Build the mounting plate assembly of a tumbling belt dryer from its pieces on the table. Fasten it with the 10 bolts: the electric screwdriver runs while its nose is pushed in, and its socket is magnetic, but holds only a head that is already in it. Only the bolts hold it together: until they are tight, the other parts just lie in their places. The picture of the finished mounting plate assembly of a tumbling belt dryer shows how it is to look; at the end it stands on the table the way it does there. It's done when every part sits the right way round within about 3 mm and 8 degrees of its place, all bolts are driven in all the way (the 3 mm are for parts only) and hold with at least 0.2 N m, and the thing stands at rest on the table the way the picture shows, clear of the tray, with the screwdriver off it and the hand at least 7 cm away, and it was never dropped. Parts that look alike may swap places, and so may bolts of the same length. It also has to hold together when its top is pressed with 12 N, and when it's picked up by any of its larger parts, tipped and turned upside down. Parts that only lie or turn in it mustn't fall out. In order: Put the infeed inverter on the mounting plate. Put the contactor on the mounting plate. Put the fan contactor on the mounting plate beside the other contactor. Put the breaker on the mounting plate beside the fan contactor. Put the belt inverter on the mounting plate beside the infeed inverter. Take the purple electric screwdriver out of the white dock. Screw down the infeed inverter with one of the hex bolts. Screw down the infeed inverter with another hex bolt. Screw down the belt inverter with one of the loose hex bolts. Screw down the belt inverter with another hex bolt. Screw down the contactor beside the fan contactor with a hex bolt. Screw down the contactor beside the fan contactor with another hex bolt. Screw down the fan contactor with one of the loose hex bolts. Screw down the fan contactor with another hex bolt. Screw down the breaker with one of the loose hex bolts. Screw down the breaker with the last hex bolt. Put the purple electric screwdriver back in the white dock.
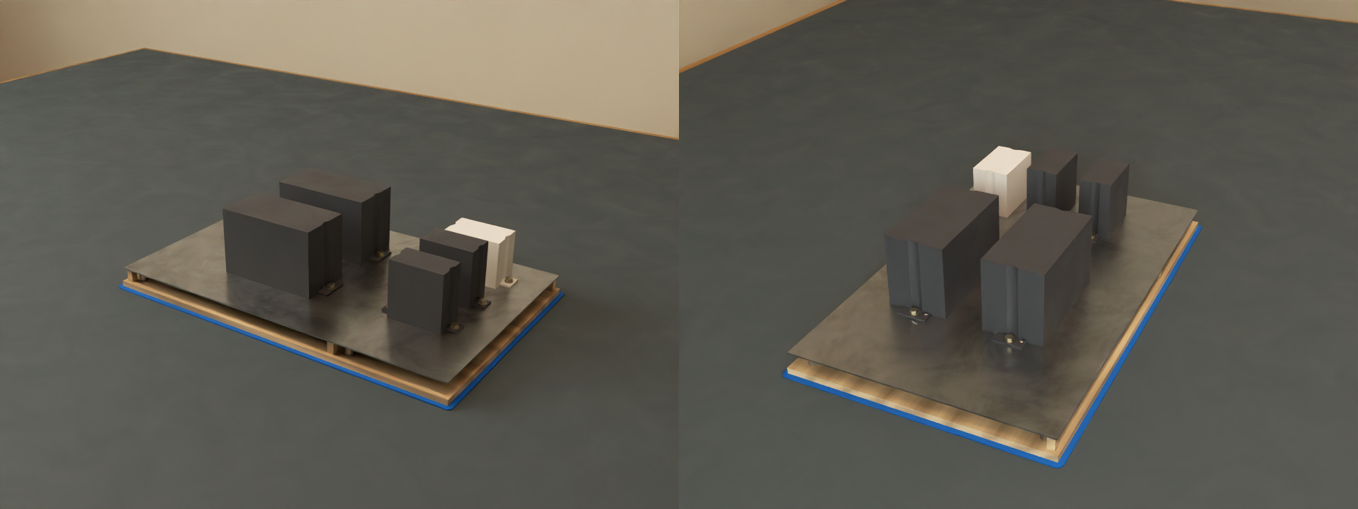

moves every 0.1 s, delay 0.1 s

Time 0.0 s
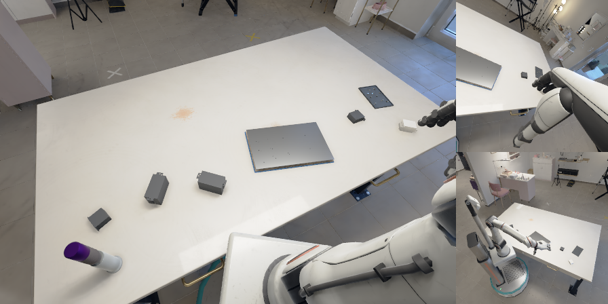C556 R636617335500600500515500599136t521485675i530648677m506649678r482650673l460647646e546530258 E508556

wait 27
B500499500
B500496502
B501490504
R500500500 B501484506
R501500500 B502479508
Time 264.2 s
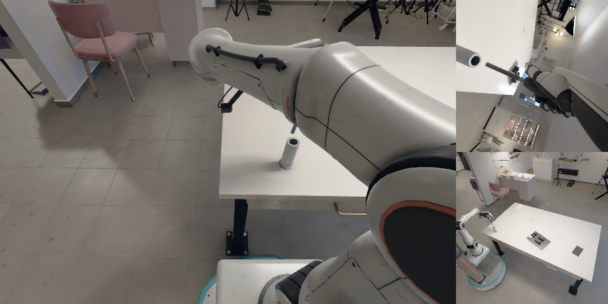C551 R557582347580531449554500584000t591636613i531563617m508552596r484556596l459558580e535535261 E500550

hold
hold
Ri500498496m500500495r500500496l500500498
hold
hold
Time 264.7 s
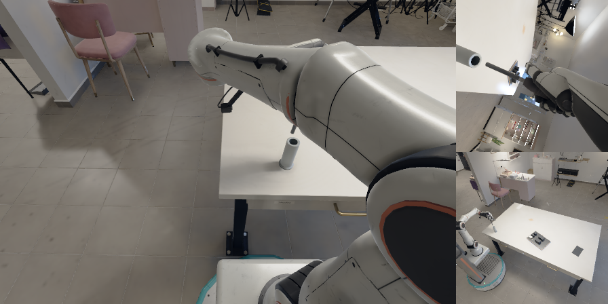C551 R557582347580531449554500584000t591636613i531563616m508552595r484556596l459558580e535535261 E500550

Ri500499495m500500496r499501496
Ri500499495r499501496l500500499
hold
Ri500499496m500500496
Ri500499495r500501497l500500499
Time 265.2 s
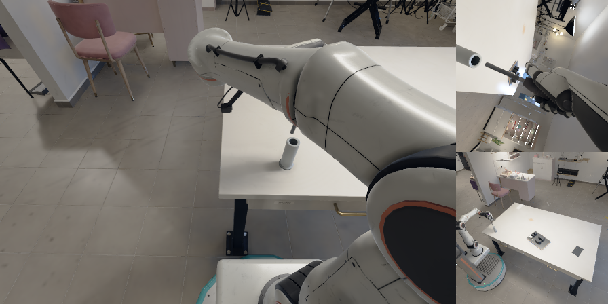C551 R557582347580531449554500584000t591636613i531561615m508551593r483555594l460557578e535535261 E500550

hold
Rm500500496r500501497
Ri500499495l500500499
Rr500501496
Rm500500496
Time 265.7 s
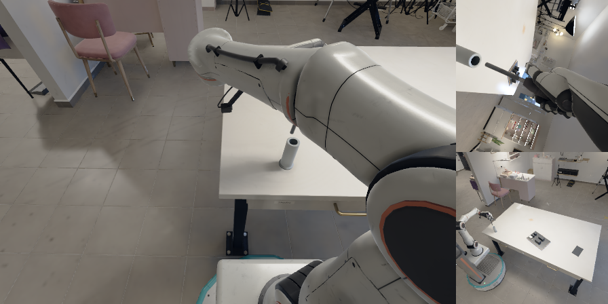C551 R557582347580531449554500584000t591636613i530560614m508550591r484555593l460557577e535535261 E500550

Ri500499495l500500499
Rr500501496
Rm500500496
Ri500499495l500500499
Rr499501496
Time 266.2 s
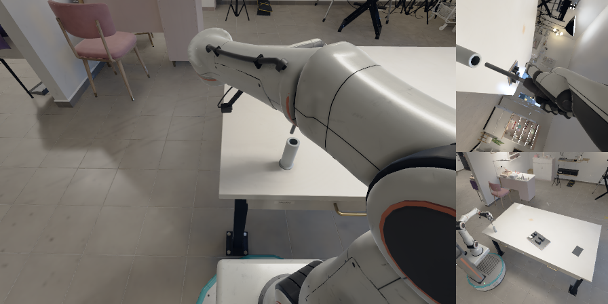C551 R558582347580531449554500584000t591636613i530559613m508550590r484554592l460556576e535535261 E500550

hold
Ri500499495m499501496l500500499
Rr500501496
hold
Ri500499495l500500499
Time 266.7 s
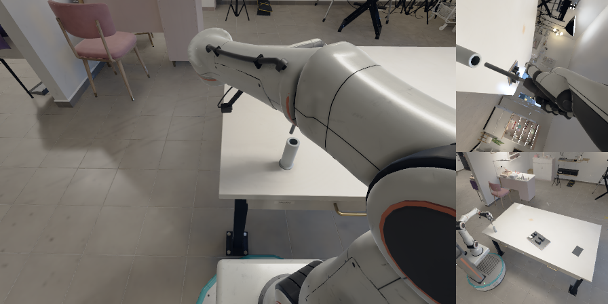C551 R558582347580531449554500584000t592636613i530558612m507549589r484553591l460556576e535535261 E500550

Rm500501496
hold
Rl500500499
Ri500499495m500501496
hold
Rl500500499
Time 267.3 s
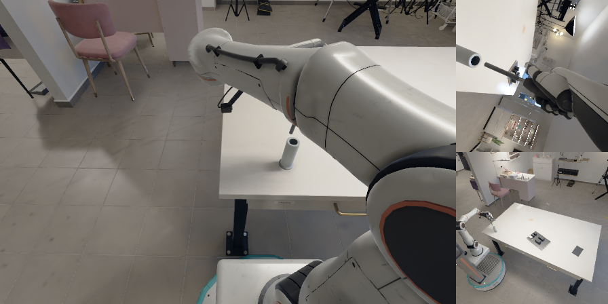C551 R558582347580531449554500584000t592636613i530557611m507549588r484553591l460556575e535535261 E500550

Rr499501496
hold
Rm500501496
Ri500499495l500500499
hold
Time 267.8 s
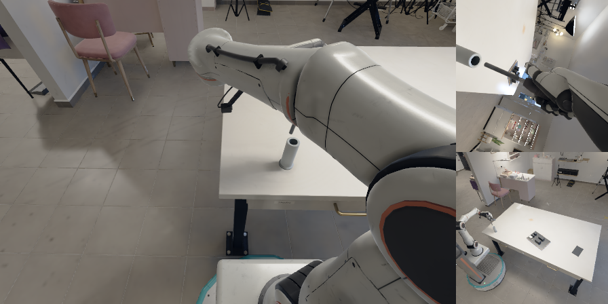C551 R557582347580531449554500584000t592636613i530556611m508549588r483552590l460555574e535535261 E500550

hold
Rm500501496
Rr500501496l500500499
hold
hold
